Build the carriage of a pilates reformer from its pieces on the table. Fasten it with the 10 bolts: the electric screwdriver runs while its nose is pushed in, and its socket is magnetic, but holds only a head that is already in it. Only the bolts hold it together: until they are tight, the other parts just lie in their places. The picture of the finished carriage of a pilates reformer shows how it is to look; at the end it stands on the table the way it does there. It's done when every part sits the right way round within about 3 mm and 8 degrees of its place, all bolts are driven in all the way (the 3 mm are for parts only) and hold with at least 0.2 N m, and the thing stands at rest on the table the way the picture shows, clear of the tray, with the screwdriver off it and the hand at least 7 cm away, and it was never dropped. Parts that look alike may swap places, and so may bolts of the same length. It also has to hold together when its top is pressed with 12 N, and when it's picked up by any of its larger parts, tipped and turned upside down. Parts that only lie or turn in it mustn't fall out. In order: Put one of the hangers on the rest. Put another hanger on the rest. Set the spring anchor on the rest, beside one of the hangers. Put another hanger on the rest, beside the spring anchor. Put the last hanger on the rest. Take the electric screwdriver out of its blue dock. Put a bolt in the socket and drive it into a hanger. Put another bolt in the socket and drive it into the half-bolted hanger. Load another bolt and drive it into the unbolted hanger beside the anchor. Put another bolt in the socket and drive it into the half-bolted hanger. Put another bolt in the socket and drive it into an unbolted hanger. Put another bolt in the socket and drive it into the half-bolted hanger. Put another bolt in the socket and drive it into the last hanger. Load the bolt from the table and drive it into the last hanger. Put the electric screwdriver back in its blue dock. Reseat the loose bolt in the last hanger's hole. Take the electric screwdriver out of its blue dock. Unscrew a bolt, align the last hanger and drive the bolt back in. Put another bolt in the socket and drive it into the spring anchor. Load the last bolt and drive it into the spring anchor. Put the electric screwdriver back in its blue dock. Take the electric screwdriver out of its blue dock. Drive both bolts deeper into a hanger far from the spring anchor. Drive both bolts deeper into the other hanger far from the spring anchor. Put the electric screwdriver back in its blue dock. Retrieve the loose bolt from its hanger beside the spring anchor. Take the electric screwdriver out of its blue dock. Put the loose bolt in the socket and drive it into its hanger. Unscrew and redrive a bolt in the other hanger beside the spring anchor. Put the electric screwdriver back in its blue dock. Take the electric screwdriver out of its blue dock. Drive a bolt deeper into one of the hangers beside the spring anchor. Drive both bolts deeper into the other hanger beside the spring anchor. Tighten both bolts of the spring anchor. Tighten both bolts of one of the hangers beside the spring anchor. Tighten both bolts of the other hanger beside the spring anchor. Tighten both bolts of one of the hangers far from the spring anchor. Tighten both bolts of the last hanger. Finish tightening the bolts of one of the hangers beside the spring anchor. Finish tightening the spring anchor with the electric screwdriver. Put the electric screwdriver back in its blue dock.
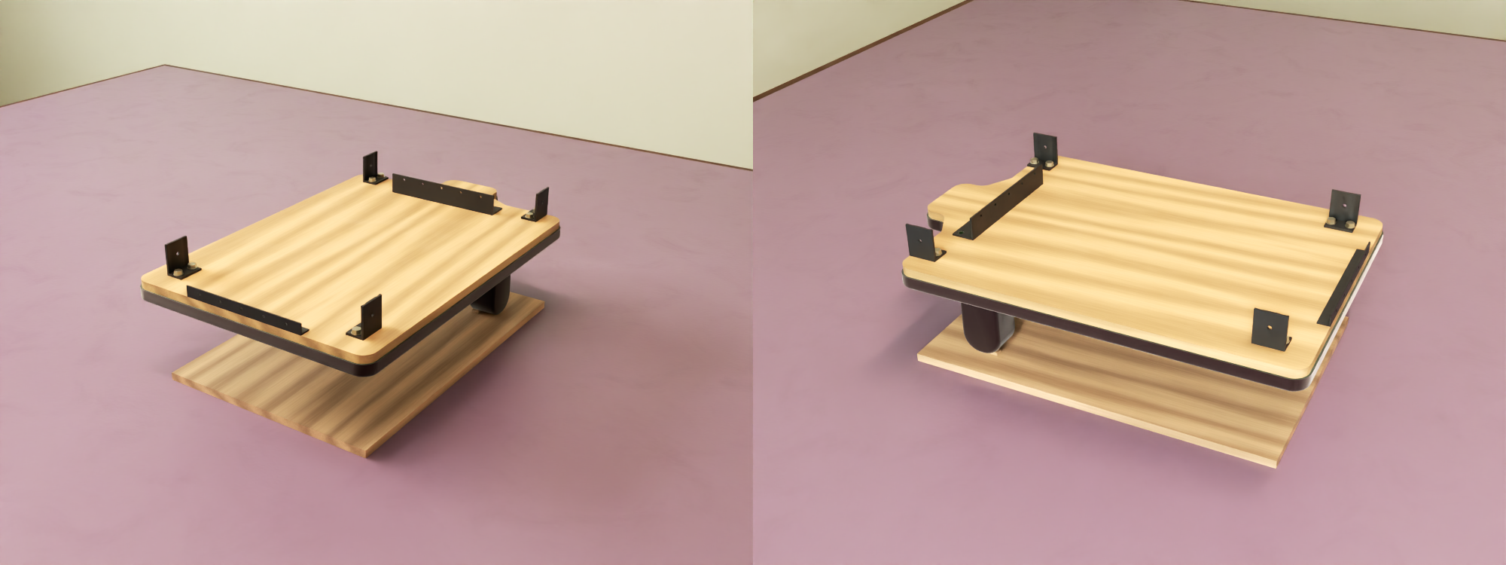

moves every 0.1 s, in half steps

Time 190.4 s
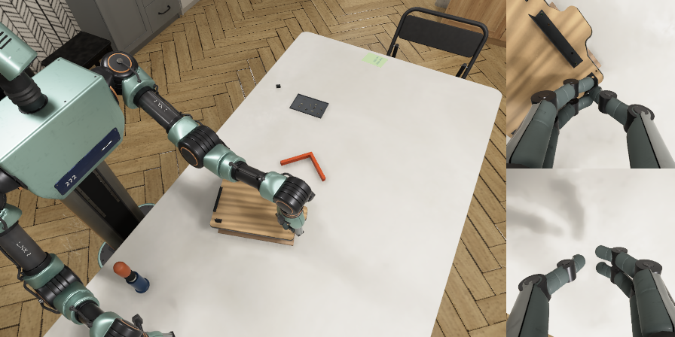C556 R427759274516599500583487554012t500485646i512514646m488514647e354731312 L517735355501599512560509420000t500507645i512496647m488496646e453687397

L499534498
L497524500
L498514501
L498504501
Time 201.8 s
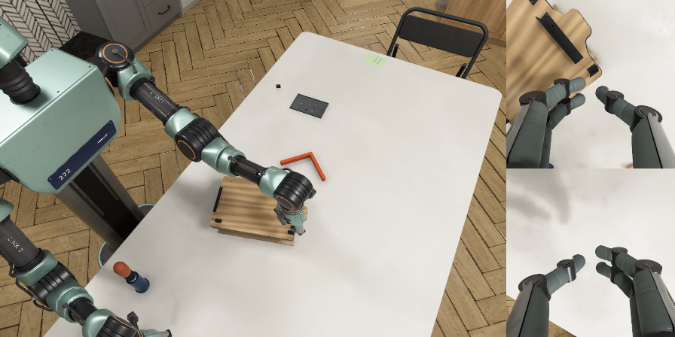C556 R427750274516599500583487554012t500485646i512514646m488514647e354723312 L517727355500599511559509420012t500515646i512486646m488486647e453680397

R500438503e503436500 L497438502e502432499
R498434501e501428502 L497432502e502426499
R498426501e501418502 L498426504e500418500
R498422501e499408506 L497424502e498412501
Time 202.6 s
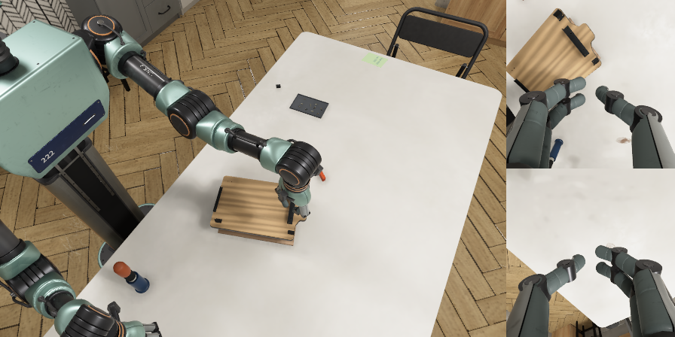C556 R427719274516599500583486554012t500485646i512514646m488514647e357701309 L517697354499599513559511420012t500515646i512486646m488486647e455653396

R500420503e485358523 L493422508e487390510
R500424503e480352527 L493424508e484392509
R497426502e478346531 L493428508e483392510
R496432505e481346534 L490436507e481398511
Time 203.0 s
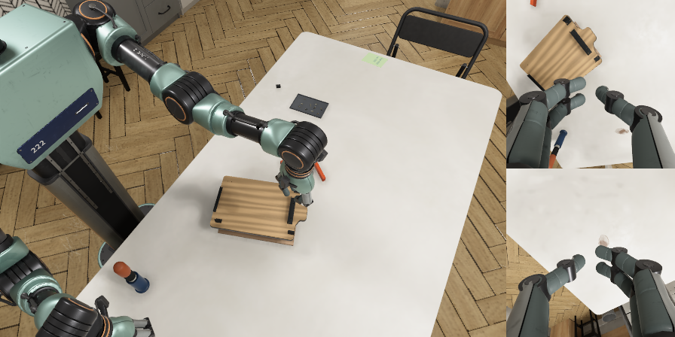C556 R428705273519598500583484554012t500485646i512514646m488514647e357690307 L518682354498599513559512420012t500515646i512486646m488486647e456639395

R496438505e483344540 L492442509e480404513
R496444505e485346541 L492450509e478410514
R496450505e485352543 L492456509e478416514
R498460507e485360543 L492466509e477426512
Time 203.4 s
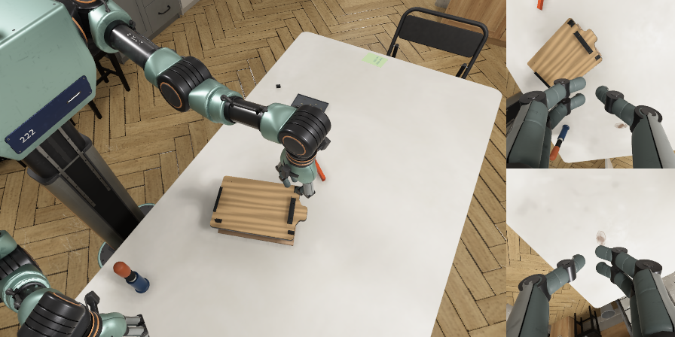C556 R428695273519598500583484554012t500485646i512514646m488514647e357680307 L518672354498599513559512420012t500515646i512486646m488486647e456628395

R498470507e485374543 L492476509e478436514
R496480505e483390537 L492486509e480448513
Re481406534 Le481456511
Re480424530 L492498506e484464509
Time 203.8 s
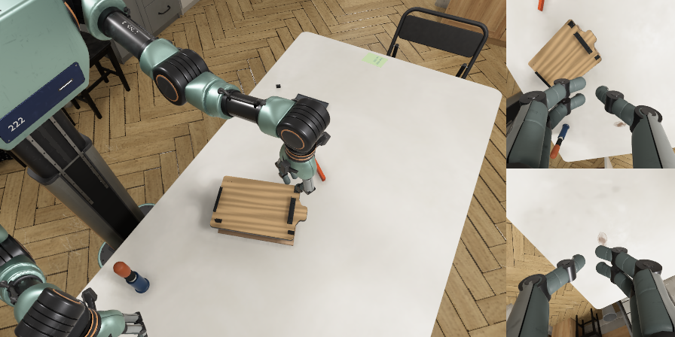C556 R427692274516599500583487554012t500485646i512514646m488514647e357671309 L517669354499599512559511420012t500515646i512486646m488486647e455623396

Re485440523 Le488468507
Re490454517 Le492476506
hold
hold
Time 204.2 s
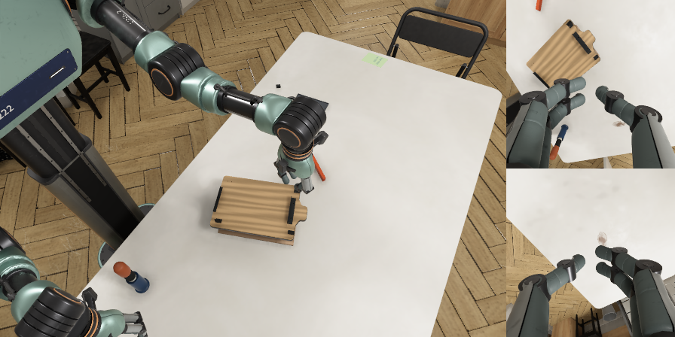C556 R427692274516599500583487554012t500485646i512514646m488514647e354664312 L517669355500599511559509420012t500515646i512486646m488486647e453620397

B500502500
B500509500
B500521500
B500534500
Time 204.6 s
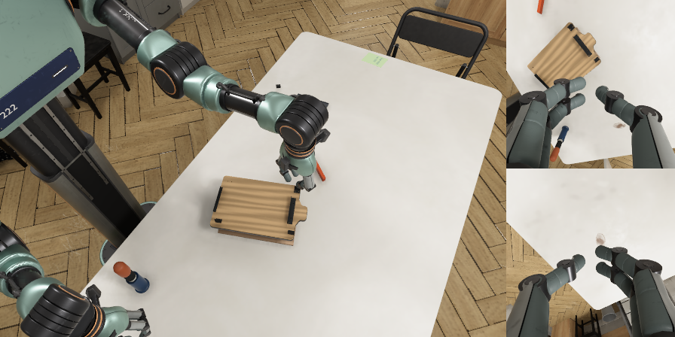C556 R429693277516599501583486554012t500485646i512514646m488514647e356664315 L519669357501599512559509420012t500515646i512486646m488486647e455621400

B500547500
B500556500
B500563500
B501567500
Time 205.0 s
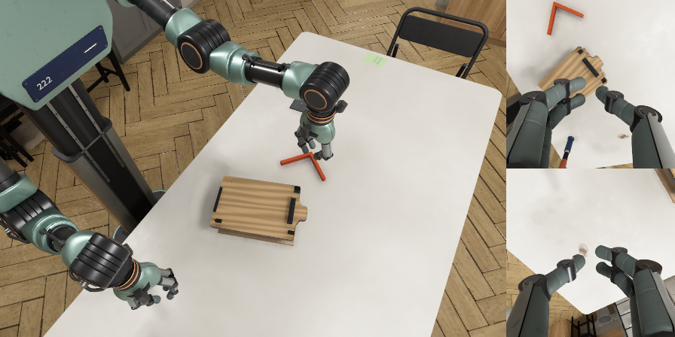C556 R443692299516599500583487554012t500485646i512514646m488514647e368665334 L532669380500599511559509420012t500515646i512486646m488486647e466621419

B501568500
B501566500
B500563500
B500555500
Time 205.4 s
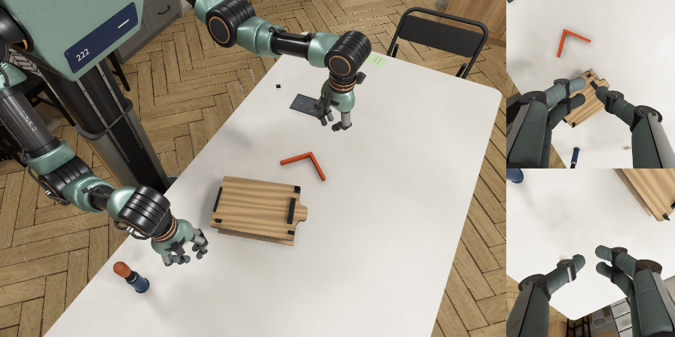C556 R456692321516599500583487554012t500485646i512514646m488514647e382664356 L546669402500599511559509420012t500515646i512486646m488486647e480621441

B500545500
B500533500
B500521500
hold
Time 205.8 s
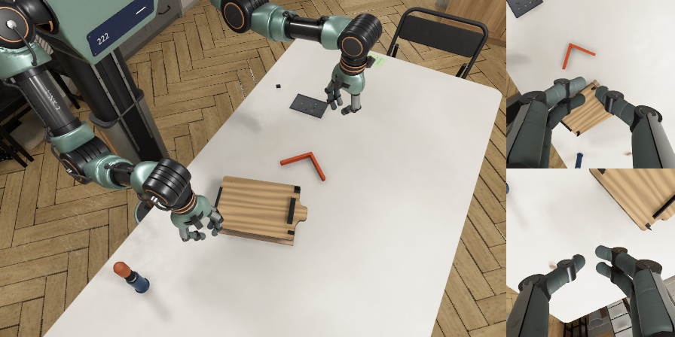C556 R463692333516599500583487554012t500485646i512514646m488514647e389664369 L553670414500599511559509420012t500515646i512486646m488486647e488621454

hold
hold
hold
hold
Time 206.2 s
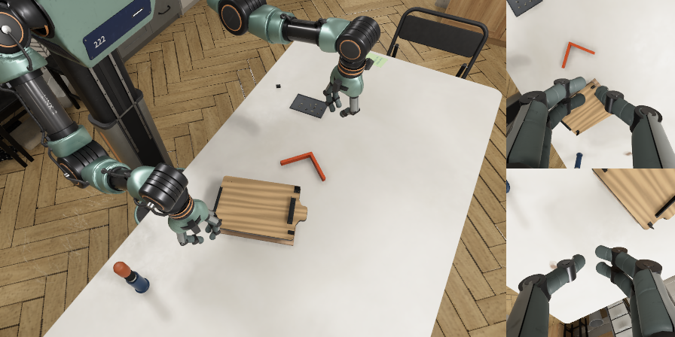C556 R462692331516599500583486554012t500485646i512514646m488514647e389664369 L551669411500599512559509420012t500515646i512486646m488486647e488621454

hold
hold
hold
hold
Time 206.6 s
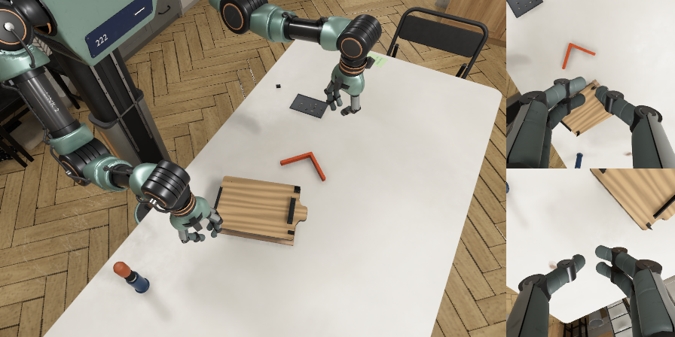C556 R463692332516599500583487554012t500485646i512514646m488514647e389664370 L552669413500599511559509420012t500515646i512486646m488486647e488621455

hold
hold
L496498505t500502500i500498500m500498500
L498506511498504501500t500506500i500494500m500494500
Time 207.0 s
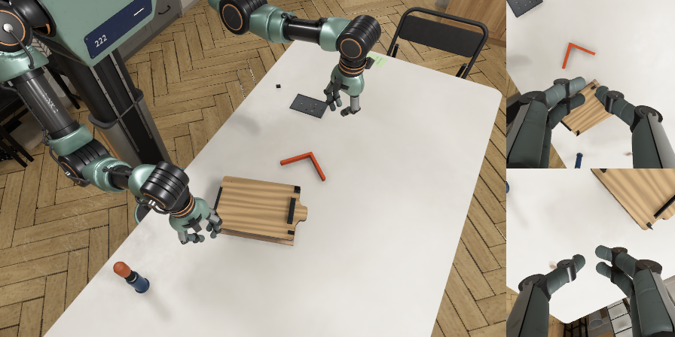C556 R462692332516599500583487554012t500485646i512514646m488514647e389664370 L552669412500599511559509420013t500516646i512485646m488485647e488621454

L499520516497508502500
L501540524496518505500
L499558533496528508500
L500572544493536510500
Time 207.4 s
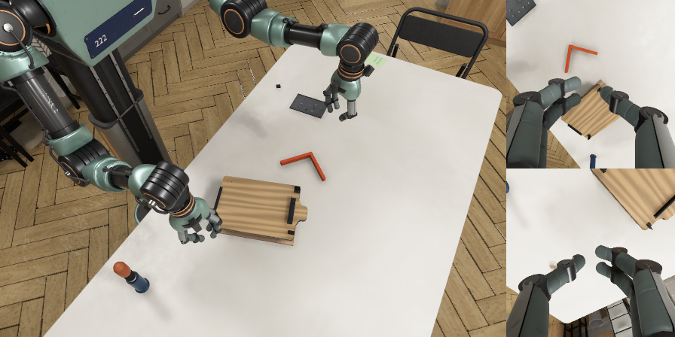C556 R462692332516599500583487554012t500485646i512514646m488514647e389664369 L552679417497600509546509412023t500521646i512480646m488481647e488626458

L499584553490540510500
L498592564490544510500
L496596568489546508500
L495592571489546508500
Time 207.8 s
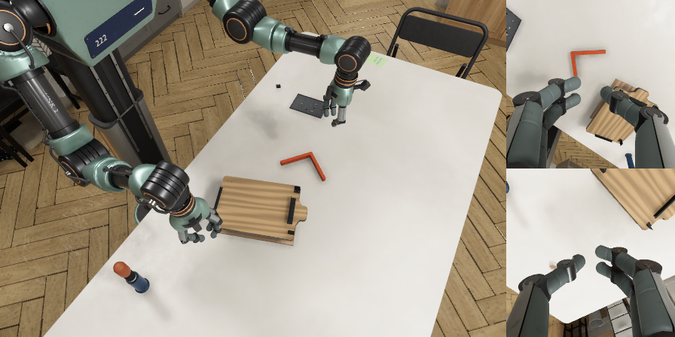C556 R462692332516599500583487554012t500485646i512514646m488514647e389664369 L552698429492600503516505401023t500521646i512480646m488480647e488637467

L492590570488544507500
L491582569488544504500
L487584574490544503500
L485580578490546503500
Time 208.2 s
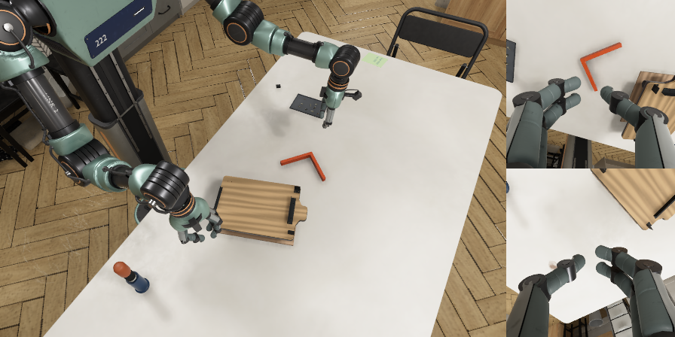C556 R462692332516599500583487554012t500485646i512514646m488514647e389664369 L551716443489599499485497401023t500521646i512480646m488480647e486646478

L482576580488544501500
L479574585490546500500
L475570588490546497500
L474568589490546497500
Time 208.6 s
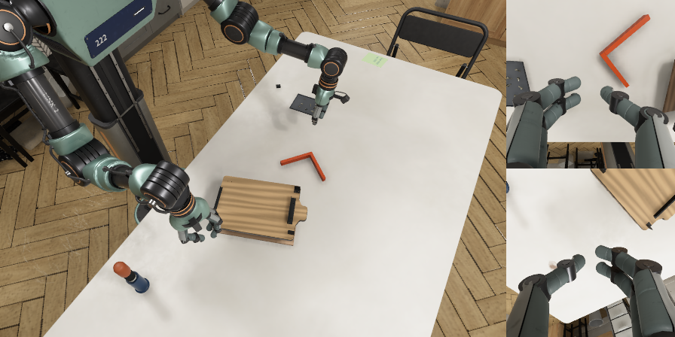C556 R463692332516599500583487554012t500485646i512514646m488514647e389664369 L547731460488599496454490412023t500521646i512480646m488480647e482653490

L472566590490546497500
L471562591492548496500
L468556591494548495500
L467552597494548495500
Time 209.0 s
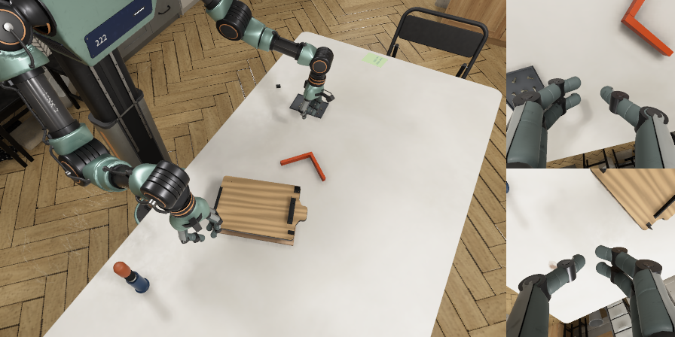C556 R463692332516599500583487554012t500485646i512514646m488514647e389664369 L541744479489599494427488432023t500521646i512480646m488480647e476659503

L469546600492550493500
L468542601492552493500
L464538599494552492500
L461530599497554492500
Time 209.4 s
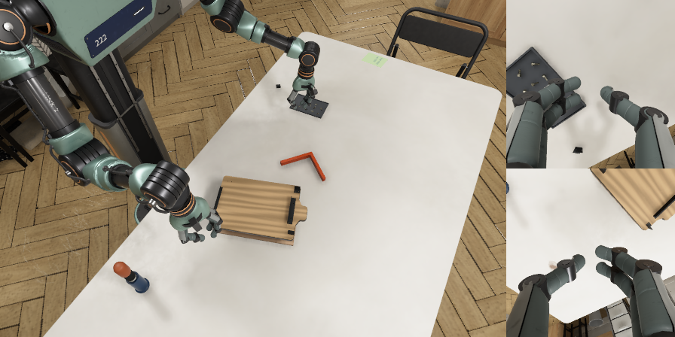C556 R463692332516599500583487554012t500485646i512514646m488514647e390664369 L535753499491599493408489463023t500521646i512480646m488480647e470661517

L459524600497554492500
L462520600498556491500
L465518601498558491500
L465514601500562493500
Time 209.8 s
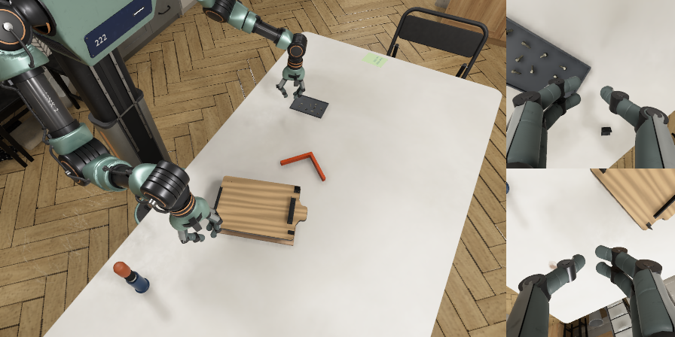C556 R462692332516599500583487554012t500485646i512514646m488514647e390664369 L528757520494600495400495503023t500521646i512480646m488480647e463661532

L465508601500564493500
L463502602501566492500
L461500609503570490500
L464496599502566493500
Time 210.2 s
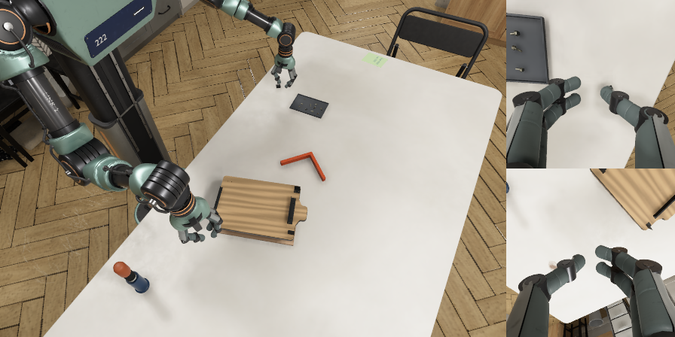C556 R463692332516599500583487554012t500485646i512514646m488514647e390664369 L520758541498600498413500549023t500521646i512480646m488480647e456656545

L467492589504560495500
L476492565502544496500
L482492543502532496500
L491494519502516499500
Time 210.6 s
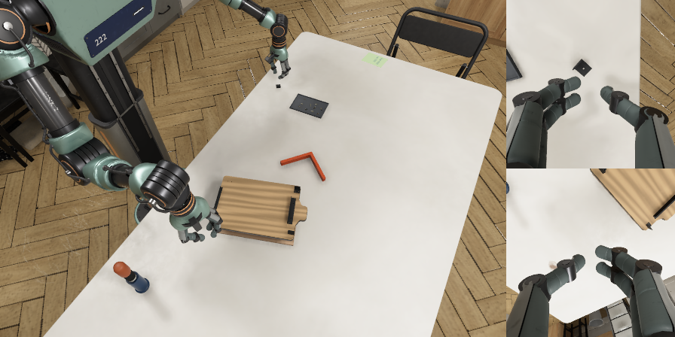C556 R463692332516599500583487554012t500485646i512514646m488514647e390664369 L516757553501600500430501572023t500521646i512480646m488480647e453651554

L496496505
hold
hold
hold
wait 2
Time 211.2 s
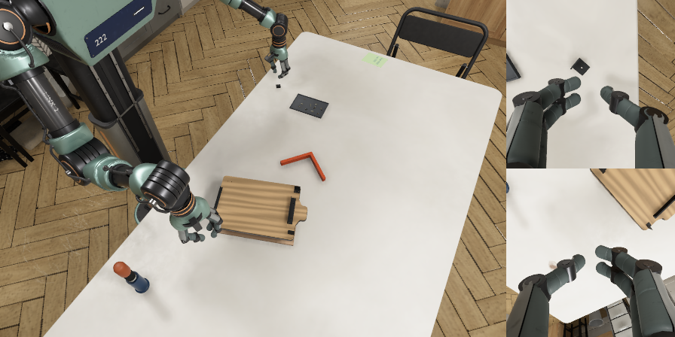C556 R463692332516599500583487554012t500485646i512514646m488514647e390664369 L516757553500600500431500572023t500521646i512480646m488480647e453651554

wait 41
L497500500499502498500
L498506497499506498500
L495516494500508500500
L494524489500510500500
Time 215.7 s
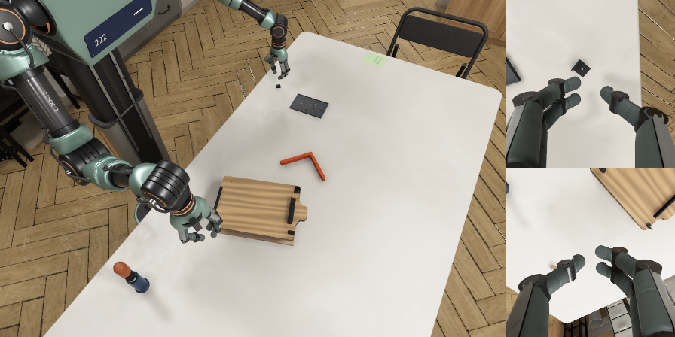C556 R463692332516599500583487554012t500485646i512514646m488514647e390664369 L516759553501600500433501574023t500521646i512480646m488480647e453652553

L494528489500510500500
L498520494
L499514498
L498512501
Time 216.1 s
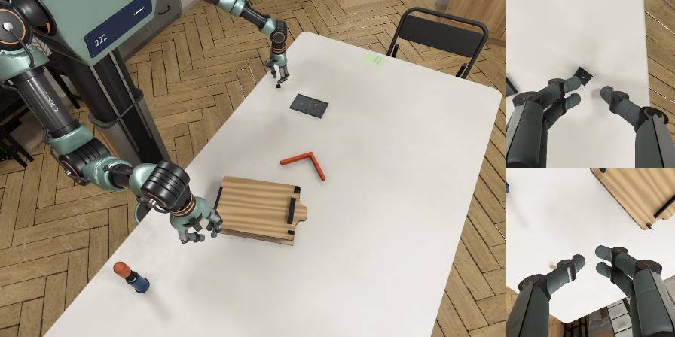C556 R463692332516599500583487554012t500485646i512514646m488514647e390664369 L516764552500600500437501577023t500521646i512480646m488480647e454655548

L500510500
L499508498
L499506498
L498502497
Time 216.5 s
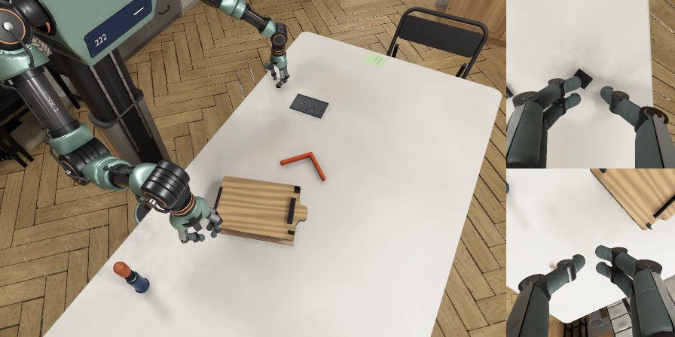C556 R463692332516599500583487554012t500485646i512514646m488514647e390664369 L516766551501600500436501577023t500521646i512480646m488480647e456656546

L498498494
L497498492
L498500491
L500502490
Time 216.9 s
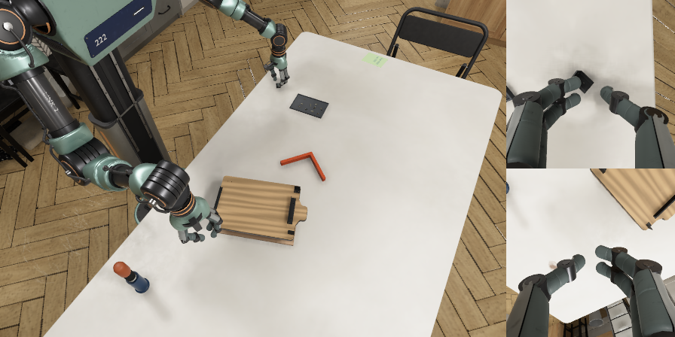C556 R463692332516599500583487554012t500485646i512514646m488514647e390664369 L516766550501600500436501577023t500521646i512480646m488480647e456656545

L500504490
L498506491
L498504494499498498500
L501500494496492498500
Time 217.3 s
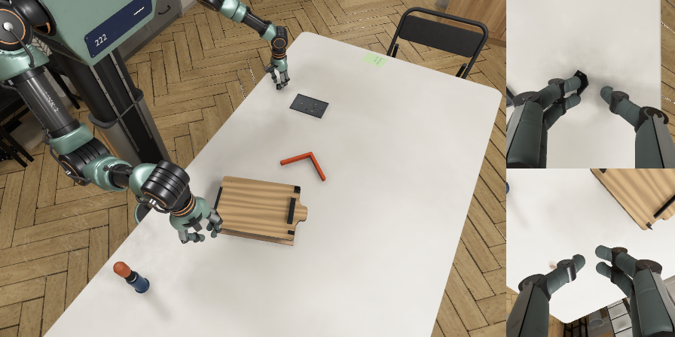C556 R463692332516599500583487554012t500485646i512514646m488514647e390664369 L516768548501600499436501577023t500521646i512480646m488480647e456657544

L502496496494484499500
L502494493490478500500
L502496493488476501500t500498499i500501500m500501500
L502496493490478500500t500493498i500504499m500505499
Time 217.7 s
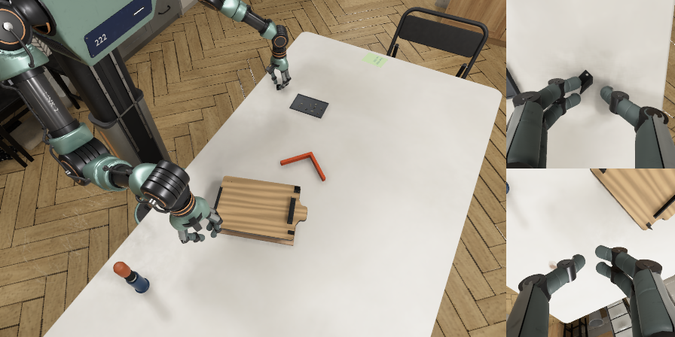C556 R463692332516599500583487554012t500485646i512514646m488514647e390664369 L517767547501600493426505567023t500520646i512480646m488480647e457657544

L501496494493484500500t500489496i500508498m500508497
Lt500487495i500510497m500510496
Lt500504502i500499501m500498501
hold
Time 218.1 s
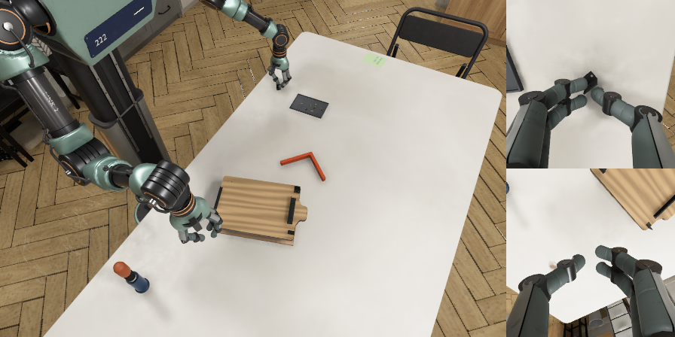C556 R463692332516599500583487554012t500485646i512514646m488514647e390664369 L518767546502600490422507562005t500510642i512488645m488488644e458657544

hold
hold
Lt500501500
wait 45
L496498498t500495500i500505500m500505500
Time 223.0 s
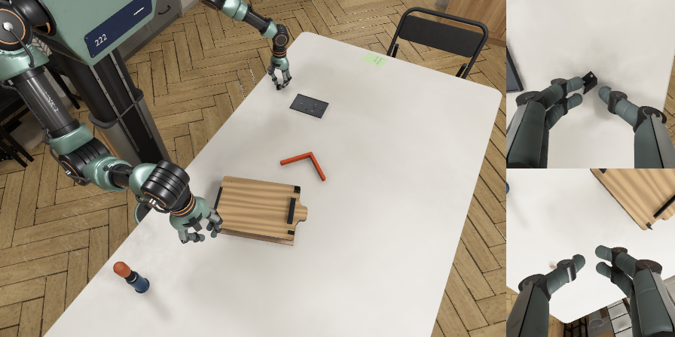C556 R463692332516599500583487554012t500485646i512514646m488514647e390664369 L518767546502600490422507562019t500518646i512483647m488483647e458657544

hold
Lt500495500i500505500m500505500
Lt500495500i500505500m500505500
Lt500495500i500505500m500505500
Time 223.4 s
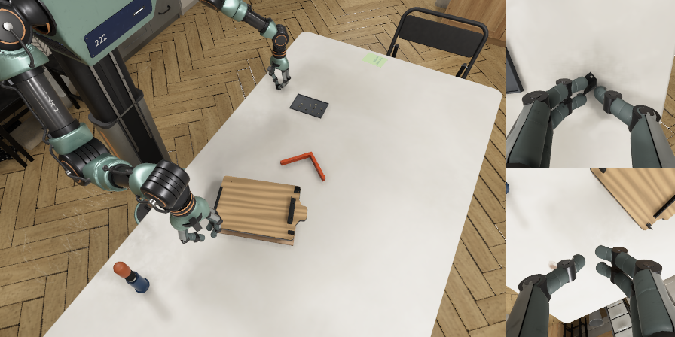C556 R463692332516599500583487554012t500485646i512514646m488514647e390664369 L517767546502600490422507562006t500512646i512489647m488489647e457657544

Lt500495500i500505500m500505500
Lt500495500i500505500m500505500
Lt500499500i500501500m500501500
Lt500497499i500503499m500503499
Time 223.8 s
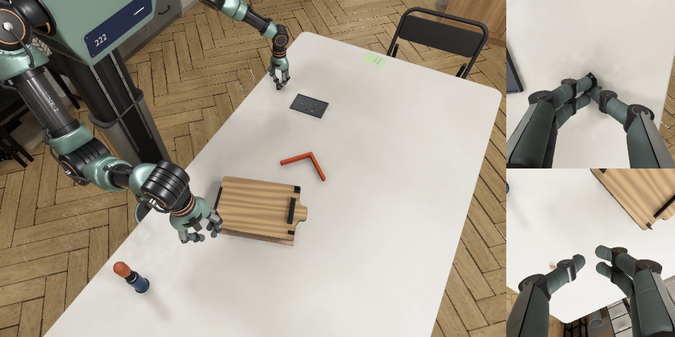C556 R463692332516599500583487554012t500485646i512514646m488514647e390664369 L517767546502600490422507562000t500508646i512493647m488493647e457657544

Lt500497499m500503499
hold
hold
Li500502499
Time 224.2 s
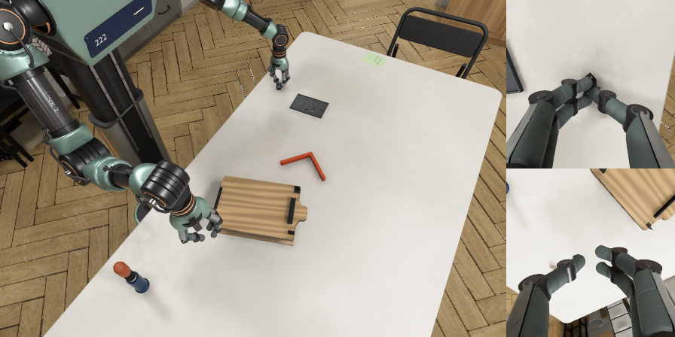C556 R463692332516599500583487554012t500485646i512514646m488514647e390664369 L517767546502600490422507562000t500506645i512494646m488495646e457657544

hold
L497496500
L497494500
L497490500
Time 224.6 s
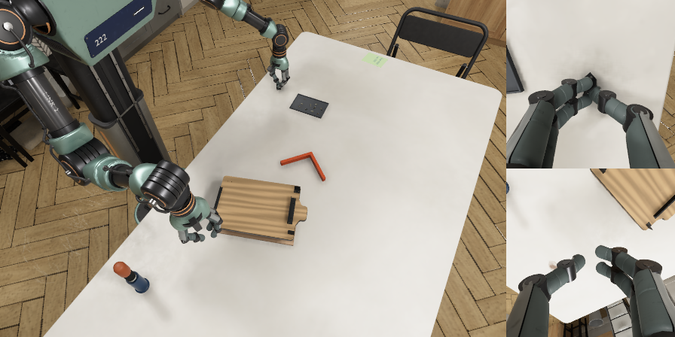C556 R463692332516599500583487554012t500485646i512514646m488514647e390664369 L517767546502600490422507562000t500506645i512494646m488495646e457657544

L497484500
L497476500
L497466500499500498500
L497462500
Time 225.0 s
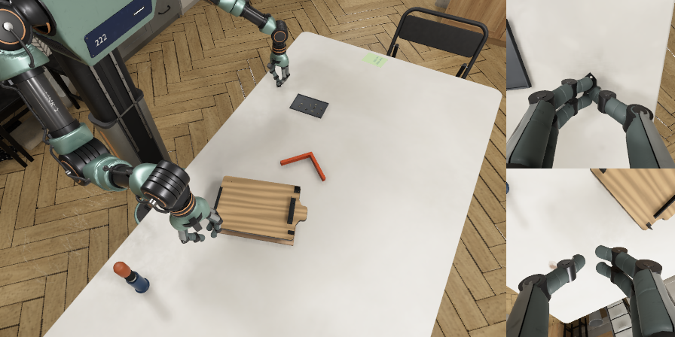C556 R463692332516599500583487554012t500485646i512514646m488514647e390664369 L517762546502599490422508562000t500506645i512494646m488495646e454655549

L496462501
L497468500500500500500
L497480500
hold
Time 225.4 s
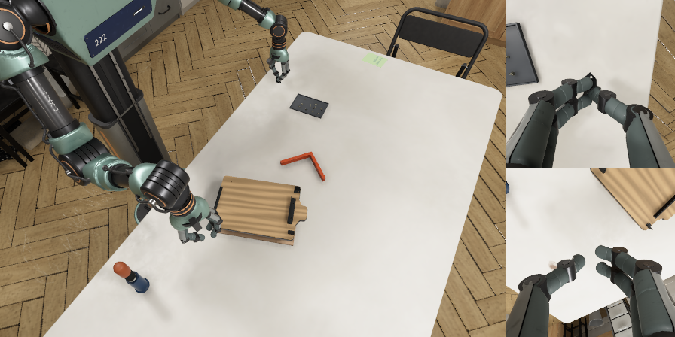C556 R462692332516599500583487554012t500485646i512514646m488514647e390664369 L517757546502600490422508562000t500506645i512494646m488495646e452651554

hold
hold
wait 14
B498495500
B494484500
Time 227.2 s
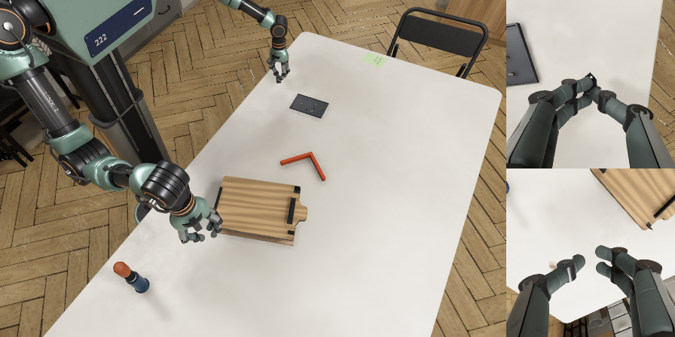C556 R462692332516599500583487554012t500485646i512514646m488514647e389664369 L517757546502599490422508562000t500506645i512494646m488495646e452651554

B489470500
B485458500
Lt500498499 B482449500
Li500502500 B479443500
